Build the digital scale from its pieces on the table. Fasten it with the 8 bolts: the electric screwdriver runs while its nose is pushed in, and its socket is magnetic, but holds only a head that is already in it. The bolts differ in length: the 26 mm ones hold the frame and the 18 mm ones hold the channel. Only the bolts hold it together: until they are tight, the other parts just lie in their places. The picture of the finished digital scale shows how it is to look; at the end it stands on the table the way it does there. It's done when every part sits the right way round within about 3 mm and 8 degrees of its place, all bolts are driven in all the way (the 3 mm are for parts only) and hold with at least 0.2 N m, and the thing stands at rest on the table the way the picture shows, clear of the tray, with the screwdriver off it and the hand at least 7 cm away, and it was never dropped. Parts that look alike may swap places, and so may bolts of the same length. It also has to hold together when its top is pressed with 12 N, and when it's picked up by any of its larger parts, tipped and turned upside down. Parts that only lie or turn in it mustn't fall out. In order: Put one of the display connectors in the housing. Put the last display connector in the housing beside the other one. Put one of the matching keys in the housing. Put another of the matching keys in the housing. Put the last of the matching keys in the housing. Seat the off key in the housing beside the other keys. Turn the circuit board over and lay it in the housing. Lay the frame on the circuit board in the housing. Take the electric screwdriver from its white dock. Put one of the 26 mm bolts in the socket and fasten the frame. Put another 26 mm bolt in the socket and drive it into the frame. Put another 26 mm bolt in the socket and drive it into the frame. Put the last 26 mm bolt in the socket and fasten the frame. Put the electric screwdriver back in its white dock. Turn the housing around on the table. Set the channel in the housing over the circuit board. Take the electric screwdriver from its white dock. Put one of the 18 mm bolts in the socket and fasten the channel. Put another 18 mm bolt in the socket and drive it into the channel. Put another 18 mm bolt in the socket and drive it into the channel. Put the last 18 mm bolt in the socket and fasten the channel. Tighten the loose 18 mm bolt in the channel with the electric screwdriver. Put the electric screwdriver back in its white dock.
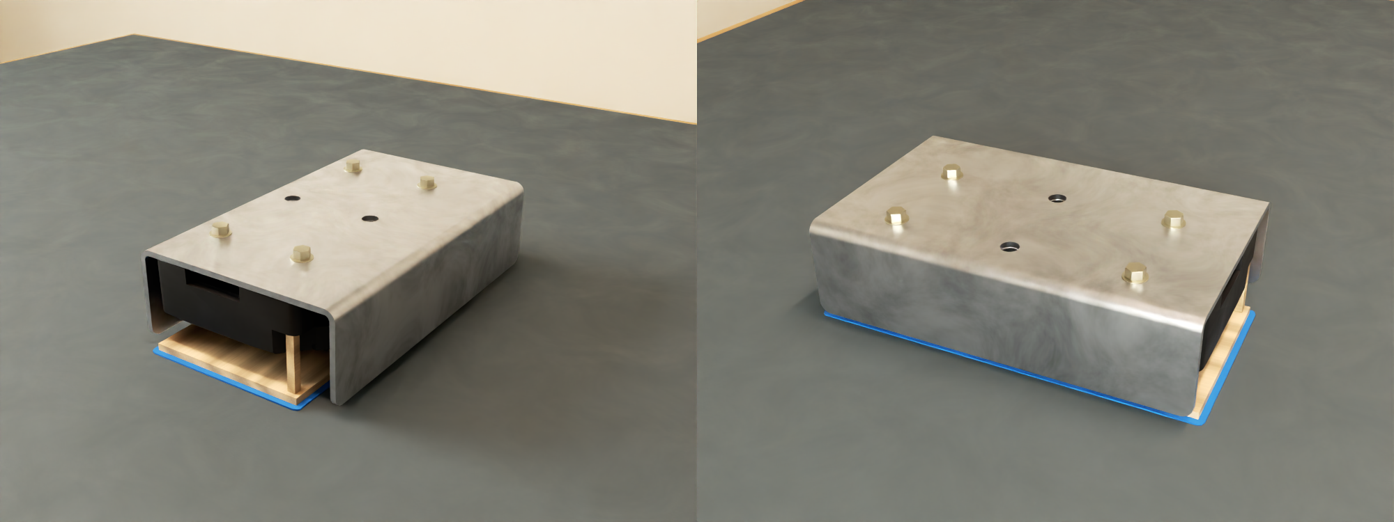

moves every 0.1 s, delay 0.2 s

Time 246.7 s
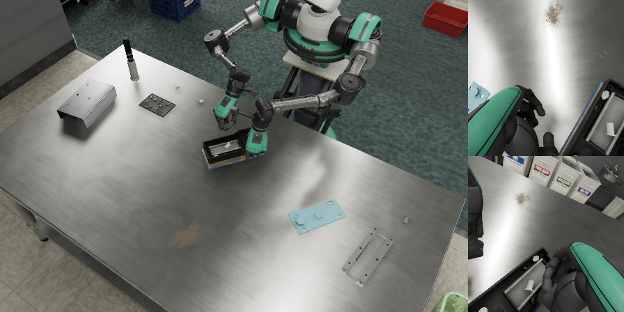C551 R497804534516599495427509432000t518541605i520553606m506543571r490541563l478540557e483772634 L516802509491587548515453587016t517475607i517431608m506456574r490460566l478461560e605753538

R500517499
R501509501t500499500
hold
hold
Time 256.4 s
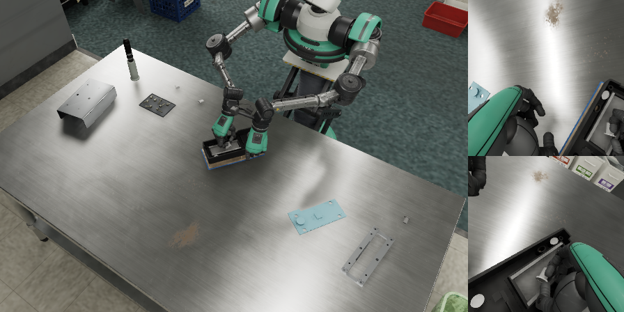C551 R496824534522598498432514428000t517537606i519557608m506544574r490540566l478539559e485778637 L516802509491587548515453587016t517475607i517431608m506456574r490460566l478461560e605753538

Ri500495499
Rt500501500
Rt500503500i500500501
Rt500500499i500499499
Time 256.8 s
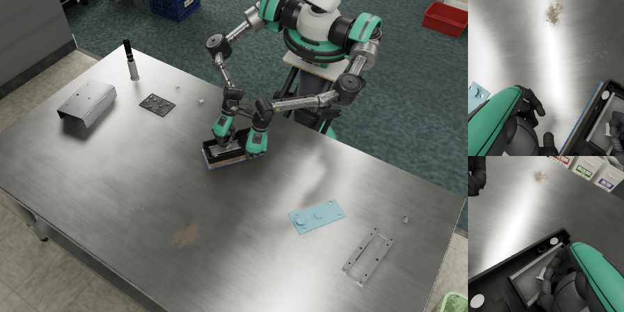C551 R496824534522598498432514428000t517539606i519552608m506544574r490540566l478539559e485778637 L516802509491587548515453587016t517475607i517431608m506456574r490460566l478461560e605753538

Rt501502498i501497498m500500498r500500499l501500499
Rt501502498i501496498m500500497r500500497l501500497
Rt501503498i501496498m500500497
Rt500504498i500496498m500500497r500500497l500500498
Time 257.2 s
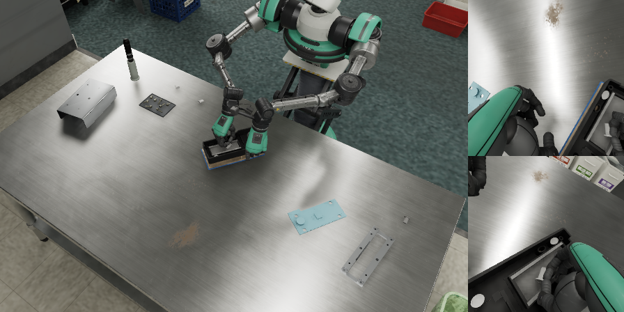C551 R496825534522598498432514428000t518539606i519552608m506544573r490540564l479539558e485778637 L516802509491587548515453587016t517475607i517431608m506456574r490460566l478461560e605753538

R500499501t500505497i500495497m500500497r500500497l500500498
R500495501i501494497m500500497l500500498
R499491501t501506497m500500497r500500497l500501498
R499488500m500500497l500501498
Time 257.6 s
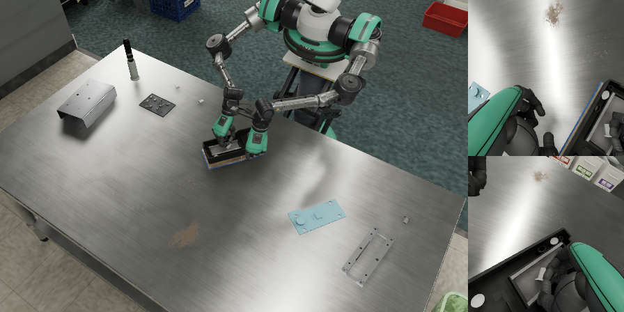C551 R496824534522598498432514428000t517539606i519552608m507544569r490540561l479539555e485778637 L516802509491587548515453587016t517475607i517431608m506456574r490460566l478461560e605753538

R500486500m500500497r500501497l500501498
R500483499m500500497l500501498
R500481500i501494496m500500497
R501481500m500501498r499501499l500501499
